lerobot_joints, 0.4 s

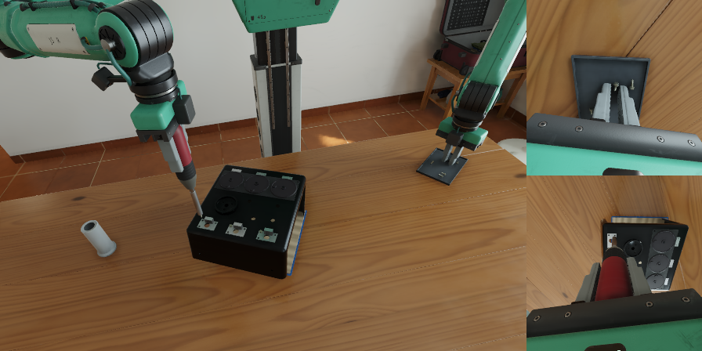R joints 69 58 -72 111 79 -93 -23, 536 -300 313, 0 0 -100, -97 26 0, 36. L joints 55 72 -110 105 -123 45 167, 366 443 15, 0 0 -100, 89 46 0, 11. Torso joints 783. Camera 963 -194 624, -74 7 -67, 16 98 -8
{"right_j1.pos": 68.6, "right_j2.pos": 57.5, "right_j3.pos": -72.4, "right_j4.pos": 111.2, "right_j5.pos": 78.9, "right_j6.pos": -93.4, "right_j7.pos": -23.3, "right_grip.pos": 33, "left_j1.pos": 55.2, "left_j2.pos": 71.6, "left_j3.pos": -109.5, "left_j4.pos": 105.1, "left_j5.pos": -122.8, "left_j6.pos": 44.6, "left_j7.pos": 167.2, "left_grip.pos": 10, "t1.pos": 782.8}

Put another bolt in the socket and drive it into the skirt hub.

{"right_j1.pos": 68.7, "right_j2.pos": 57.5, "right_j3.pos": -72.3, "right_j4.pos": 111.3, "right_j5.pos": 79.0, "right_j6.pos": -93.5, "right_j7.pos": -23.3, "right_grip.pos": 0, "left_j1.pos": 55.2, "left_j2.pos": 71.5, "left_j3.pos": -109.5, "left_j4.pos": 105.0, "left_j5.pos": -122.7, "left_j6.pos": 44.6, "left_j7.pos": 167.3, "left_grip.pos": 0, "t1.pos": 782.8}
